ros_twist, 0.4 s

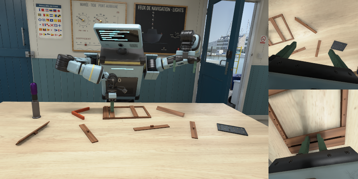R 387 -71 788, 0 0 -100, 100 6 0, 26. L 455 379 1072, 0 0 -100, 42 91 1, 110. Base. Camera 1498 -50 1194, -97 11 -23, 10 99 4

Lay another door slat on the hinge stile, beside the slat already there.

right_twist: {linear: {x: 0.000, y: 0.000, z: 0.025}, angular: {x: 0.00, y: 0.00, z: 0.00}}
right_gripper: {position: 0.032}
left_twist: {linear: {x: 0.000, y: 0.000, z: 0.000}, angular: {x: 0.00, y: 0.00, z: 0.00}}
left_gripper: {position: 0.110}
cmd_vel: {linear: {x: 0.000, y: 0.000}, angular: {z: 0.000}}
